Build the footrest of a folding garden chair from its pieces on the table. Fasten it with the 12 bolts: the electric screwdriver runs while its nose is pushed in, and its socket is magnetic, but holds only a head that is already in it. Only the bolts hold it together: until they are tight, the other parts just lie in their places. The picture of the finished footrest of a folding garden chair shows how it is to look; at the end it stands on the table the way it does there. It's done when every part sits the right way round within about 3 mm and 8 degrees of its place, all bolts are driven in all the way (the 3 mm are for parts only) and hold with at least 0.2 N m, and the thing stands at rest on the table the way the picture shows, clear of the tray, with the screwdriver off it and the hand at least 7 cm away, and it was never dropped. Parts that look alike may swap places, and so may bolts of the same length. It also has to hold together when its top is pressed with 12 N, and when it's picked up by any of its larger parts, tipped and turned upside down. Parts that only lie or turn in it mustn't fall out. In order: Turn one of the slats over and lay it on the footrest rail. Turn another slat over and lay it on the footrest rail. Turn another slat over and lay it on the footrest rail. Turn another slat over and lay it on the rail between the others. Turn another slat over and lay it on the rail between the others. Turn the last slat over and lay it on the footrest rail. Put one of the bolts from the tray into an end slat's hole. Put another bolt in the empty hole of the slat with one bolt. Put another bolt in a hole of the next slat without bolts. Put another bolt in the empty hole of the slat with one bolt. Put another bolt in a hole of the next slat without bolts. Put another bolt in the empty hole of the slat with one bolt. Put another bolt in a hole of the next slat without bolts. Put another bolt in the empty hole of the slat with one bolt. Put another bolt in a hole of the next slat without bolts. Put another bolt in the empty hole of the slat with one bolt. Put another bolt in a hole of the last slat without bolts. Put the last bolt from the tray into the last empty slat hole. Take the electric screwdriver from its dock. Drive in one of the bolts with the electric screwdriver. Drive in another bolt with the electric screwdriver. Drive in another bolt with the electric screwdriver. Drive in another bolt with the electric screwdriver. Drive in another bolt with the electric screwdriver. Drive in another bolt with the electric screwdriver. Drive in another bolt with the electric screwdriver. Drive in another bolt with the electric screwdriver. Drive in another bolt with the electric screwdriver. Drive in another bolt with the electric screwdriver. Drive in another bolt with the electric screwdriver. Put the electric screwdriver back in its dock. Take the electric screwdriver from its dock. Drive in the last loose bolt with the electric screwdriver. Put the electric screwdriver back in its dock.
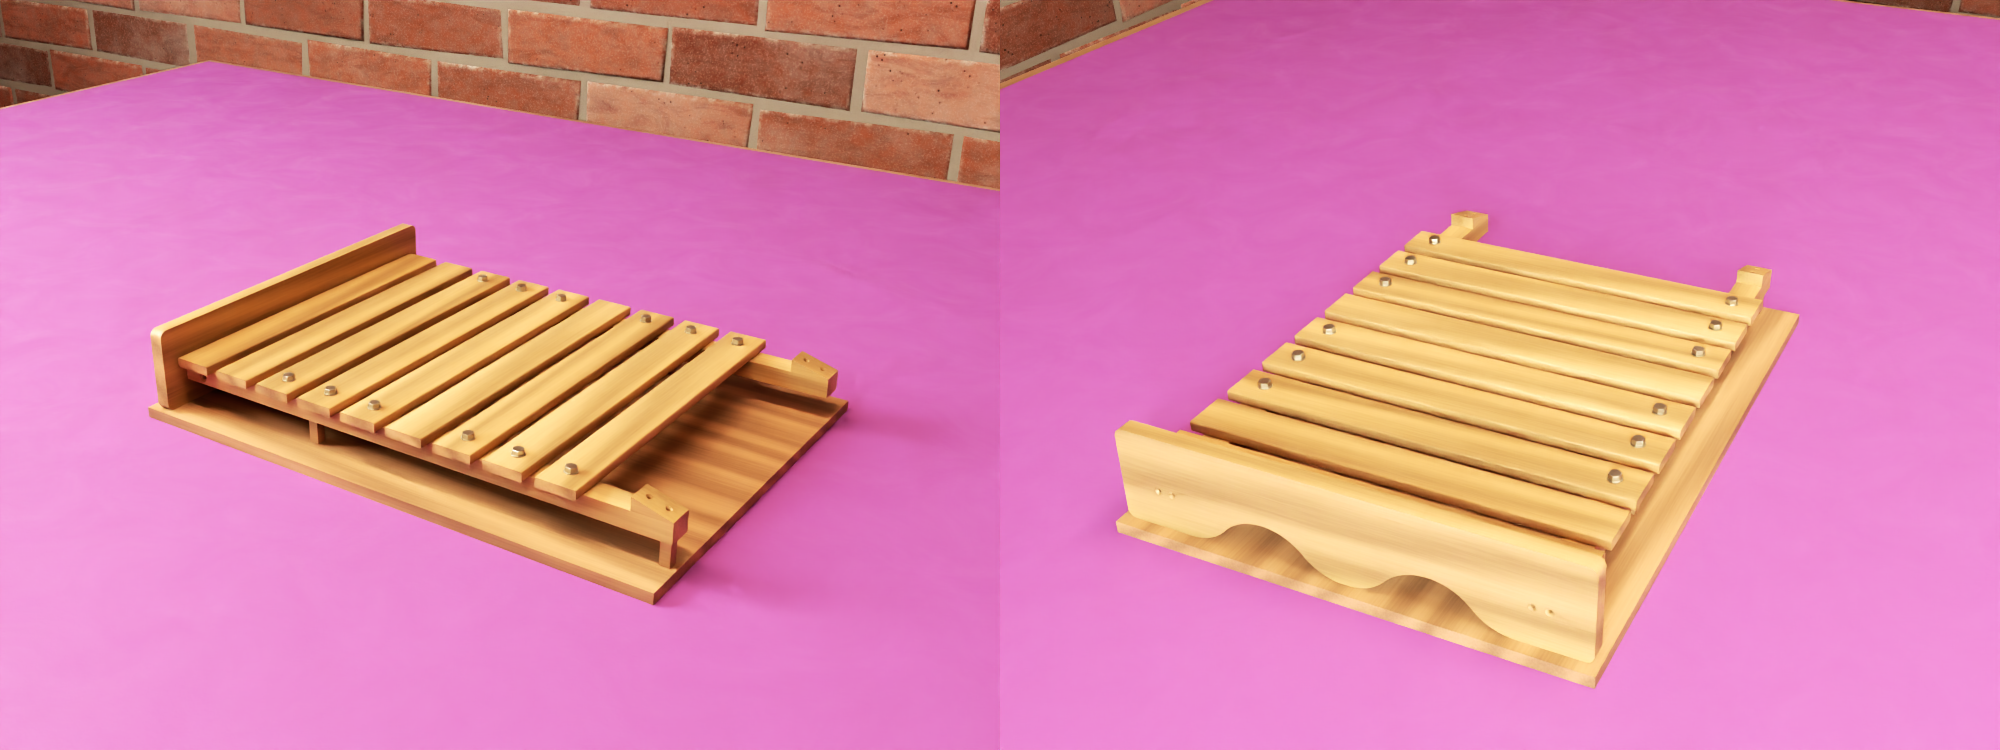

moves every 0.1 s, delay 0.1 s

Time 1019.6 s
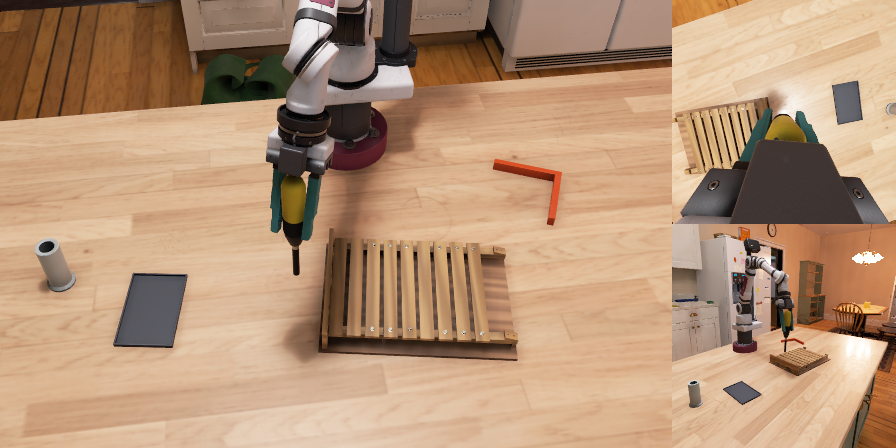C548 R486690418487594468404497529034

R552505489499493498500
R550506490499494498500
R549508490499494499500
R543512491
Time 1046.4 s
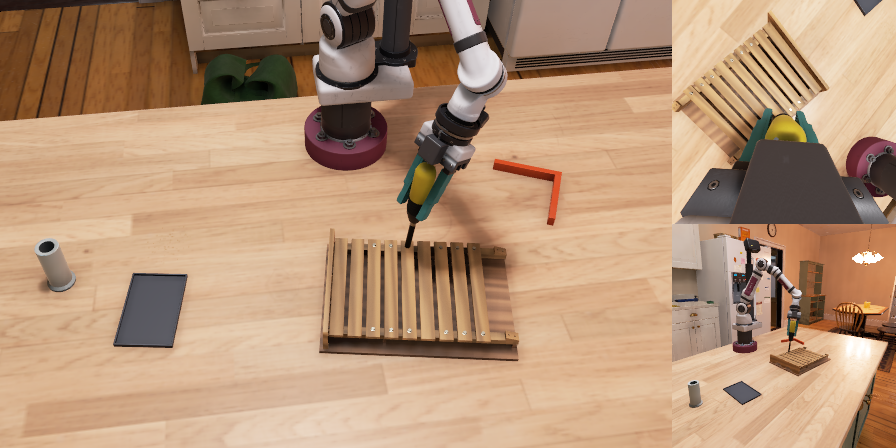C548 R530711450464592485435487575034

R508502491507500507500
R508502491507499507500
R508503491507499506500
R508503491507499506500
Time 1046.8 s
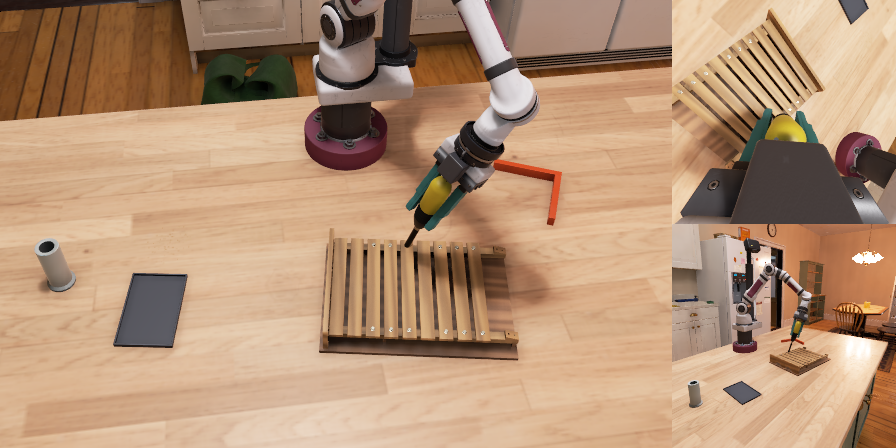C548 R533712447453588497438469572034

R506502493505500505500
R504501495503500503500
R503499496501499502500
R501497499
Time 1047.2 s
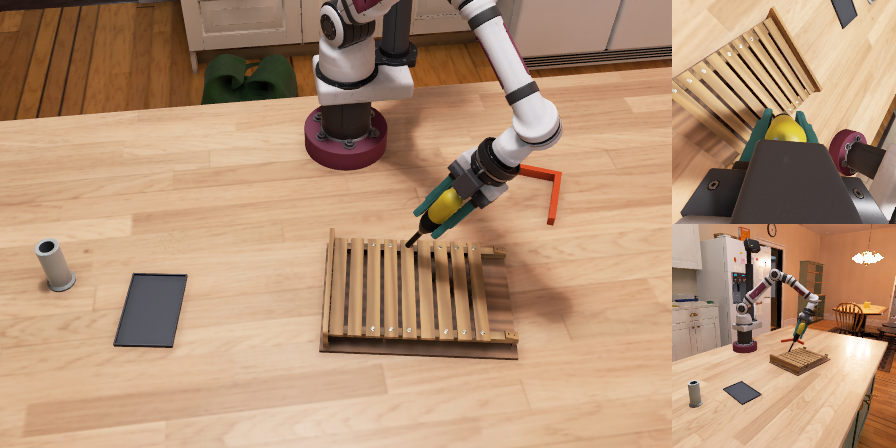C548 R535713444447585505440459569034

R499495501499500499500
R498493502498500498500
R497491502498500498500
R497490501
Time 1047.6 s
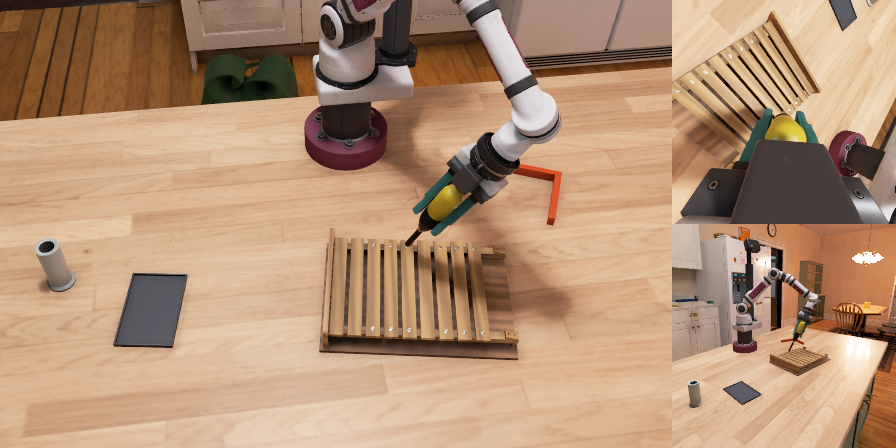C548 R534711445448585502439461569034

R494487500
R490482499500500500500
R481479500499500499500
R471480499499499499500
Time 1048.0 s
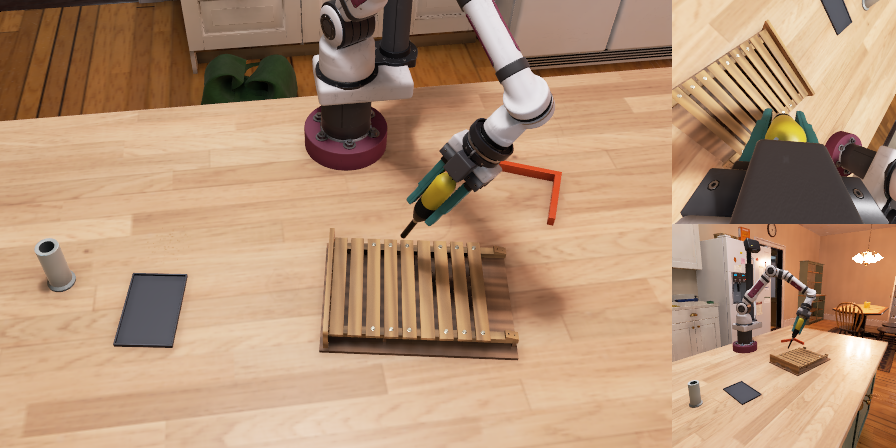C548 R531705445449586502439463569034

R461483499499499499500
R454486499498499499500
R450488498498499498500
R448491498498498498500
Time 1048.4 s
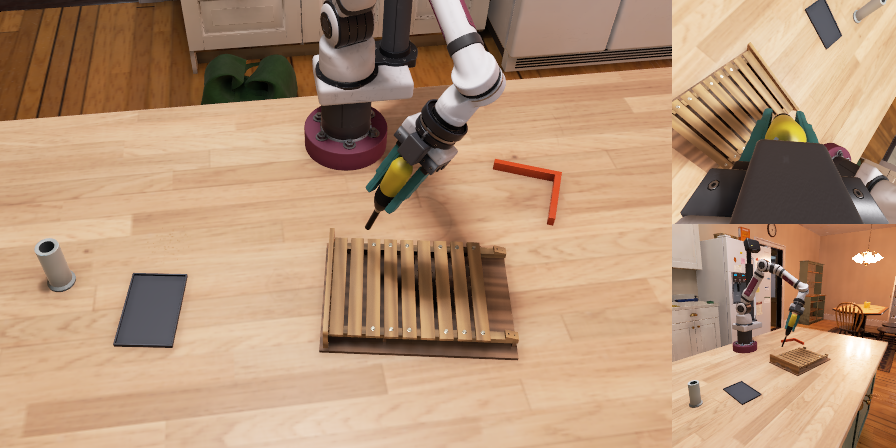C548 R513698444452588498436467569034

R448493499497498498500
R448493499497499498500
R448493498498499498500
R448494498498498498500
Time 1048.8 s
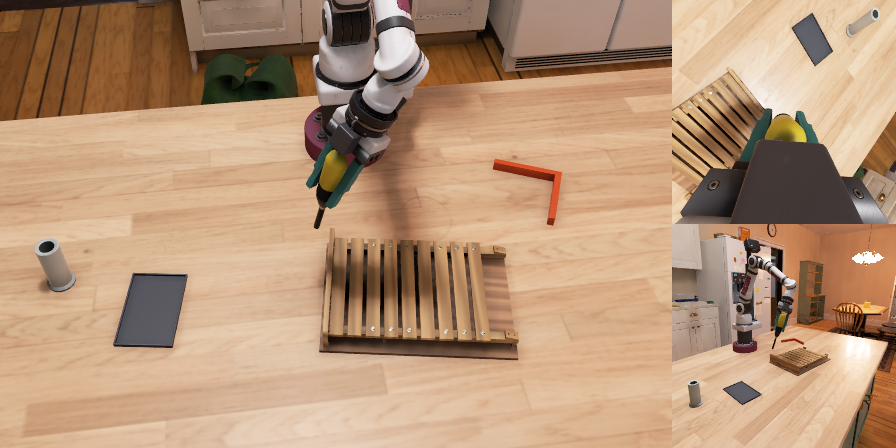C548 R490695444457590494433473569034

R448494499497498498500
R448493499497498498500
R448493498497499499500
R448494498497499499500
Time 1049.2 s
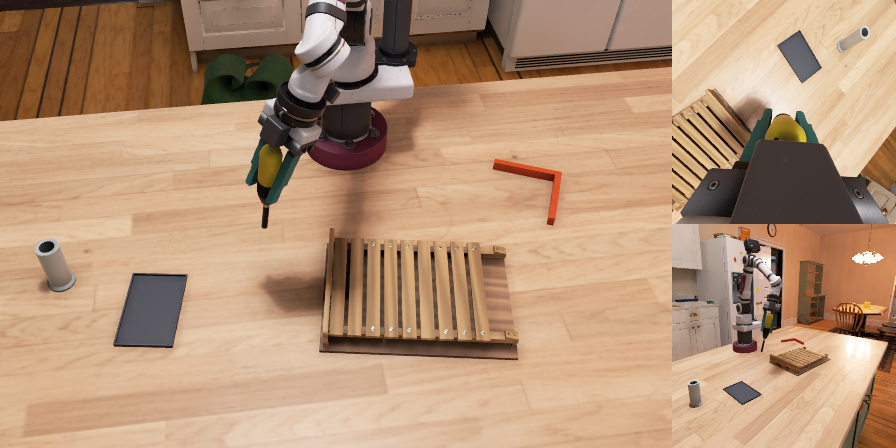C548 R467693443462592489430479568034

R447494498497498498500
R447493498497498498500
R447493498497499498500
R447494498498499498500
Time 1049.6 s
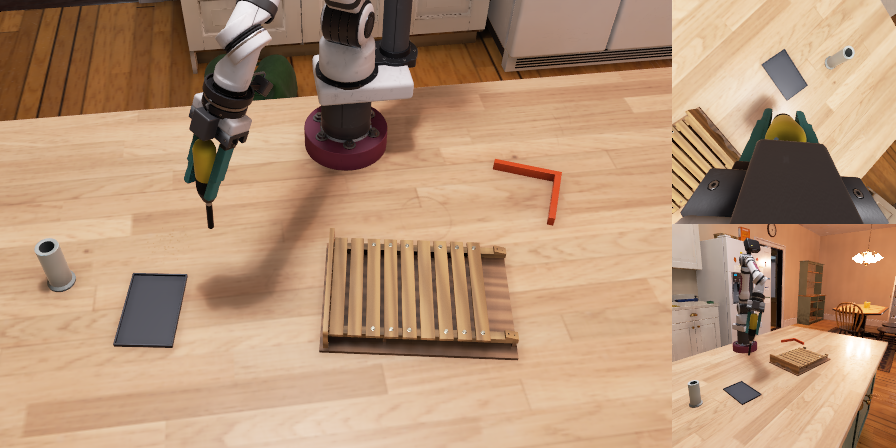C548 R445691443466593484427485567034

R447494498497498499500
R447493498497498499500
R448493498497499498500
R447494498497499498500
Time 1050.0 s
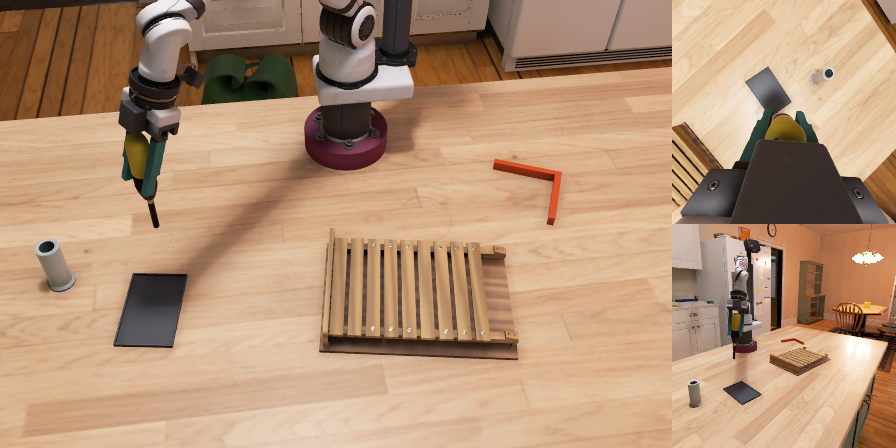C548 R422688443471593480425490566034

R446495498497498498500
R446495498497498498500
R448498498497499499500
R450501498497499500500
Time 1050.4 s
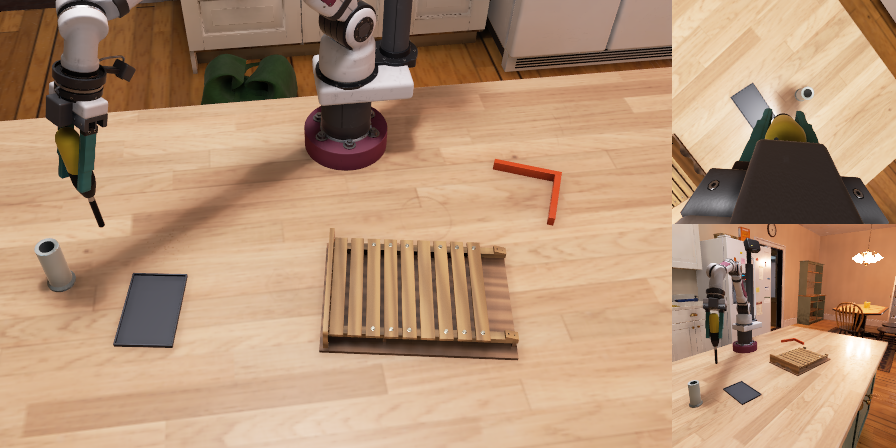C548 R399686442476594476423497564034

R455505499498499500500
R462509499
R471515499499500501500
R480521499
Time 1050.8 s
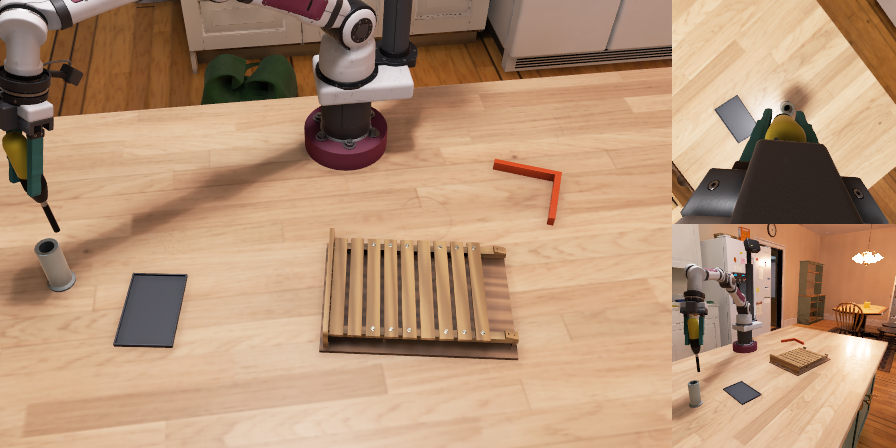C548 R382690442477594474422499563034

R488527499499500500500
R496534499
R500536499
R501534500
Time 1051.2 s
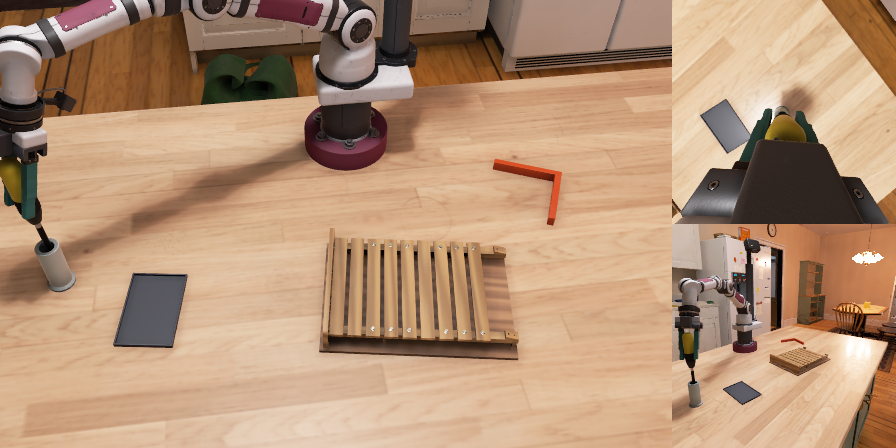C548 R377703442477594473422499563034

R502529500
R502522500
R501516500
R501512500
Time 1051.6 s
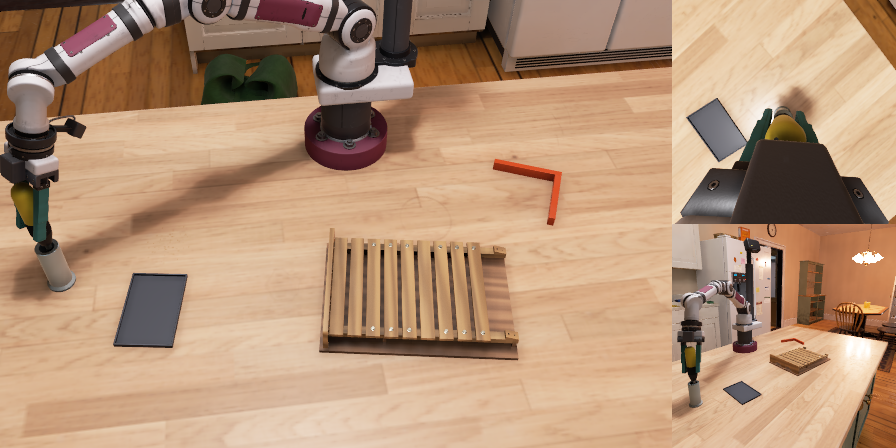C548 R378715442477593473422499563034

R501510500
R501510500
R501513500
R501516500
R501517500
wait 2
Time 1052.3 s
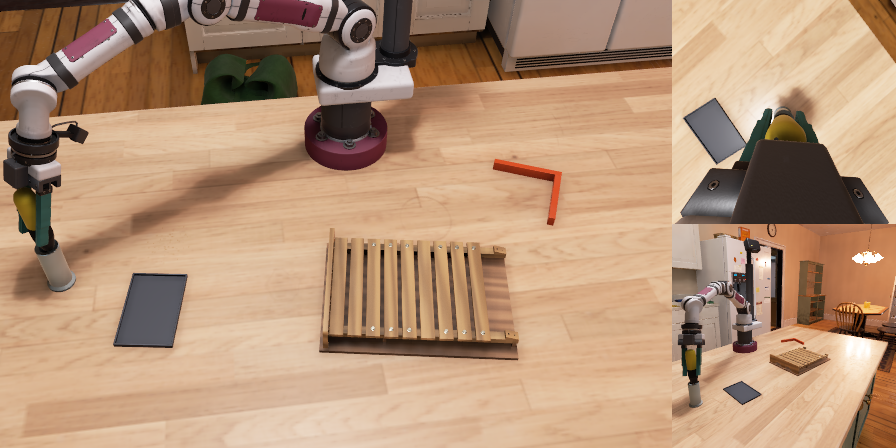C548 R378717442477593472422500563034

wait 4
R501517500501500500526
hold
hold
hold
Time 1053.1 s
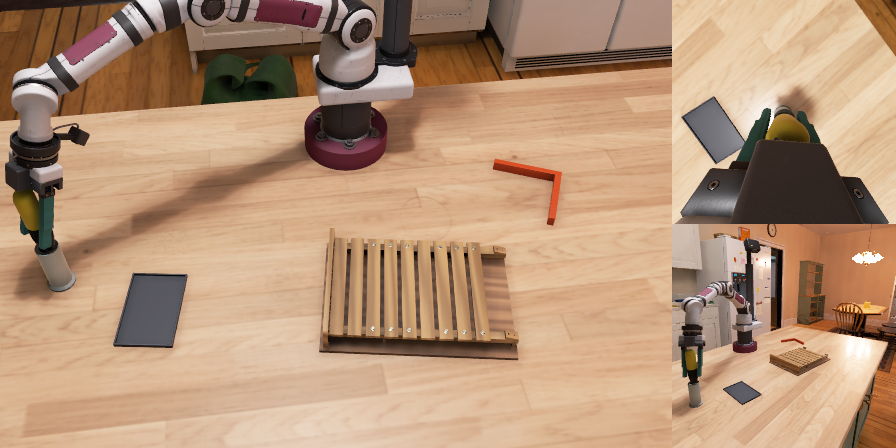C548 R378720442478594473422499563045

hold
hold
R500498500
R500495500
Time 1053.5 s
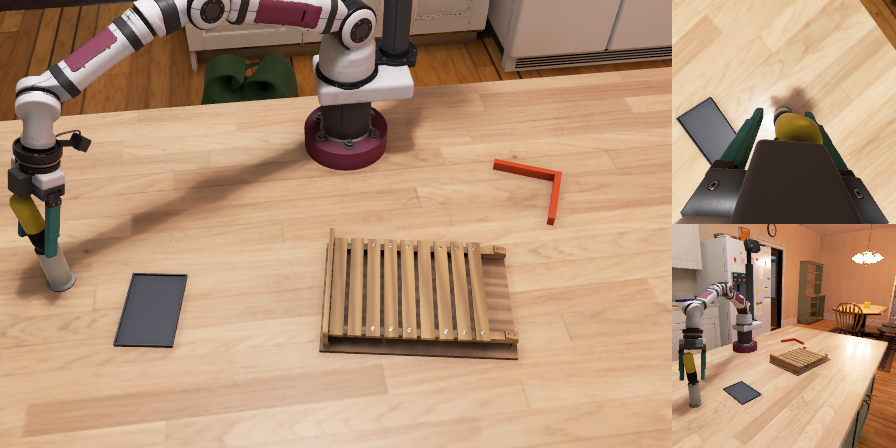C548 R378721442477594473422499563060

R500489500
R500482500
R500475501
R500467500
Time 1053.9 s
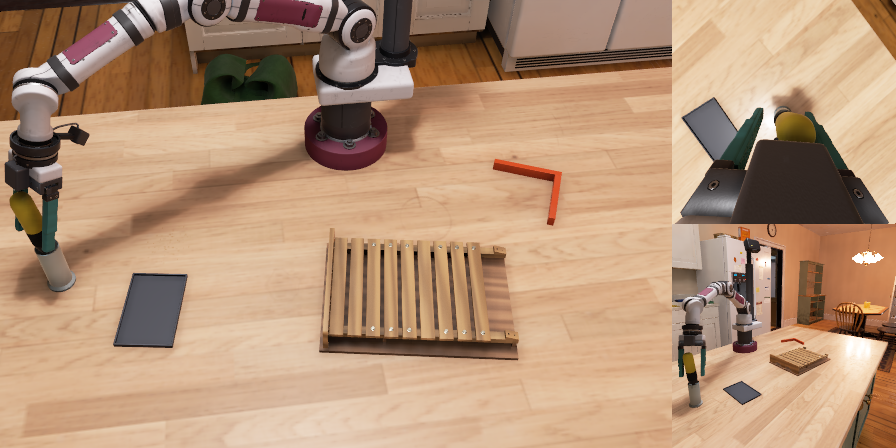C548 R378716442477594473422499563060

R500466500
R499468500
R499473500
R500479500
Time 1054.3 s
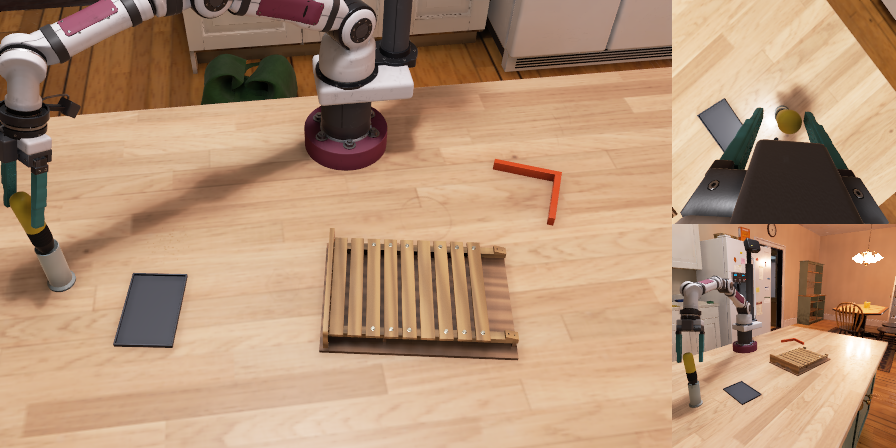C548 R378702442477594473422499563060

R500484500
R500490500
R500495500
R500498499
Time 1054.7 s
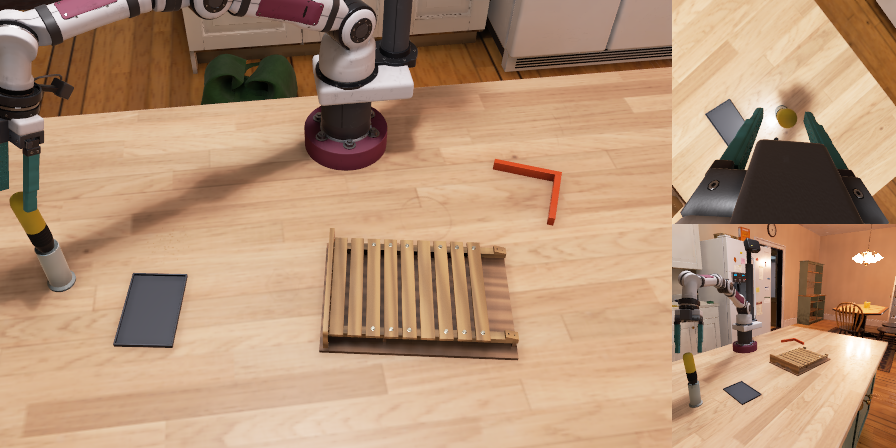C548 R378695442477594473422499563060

hold
hold
hold
hold
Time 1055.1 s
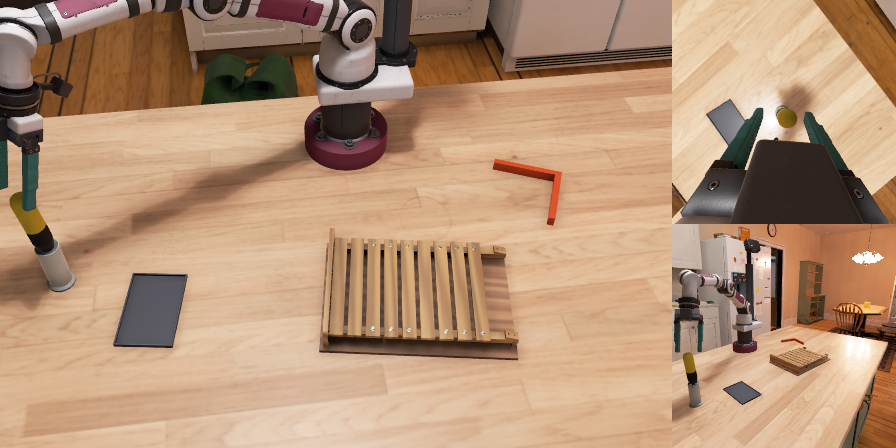C548 R378694442477594473422499563060

hold
hold
hold
hold
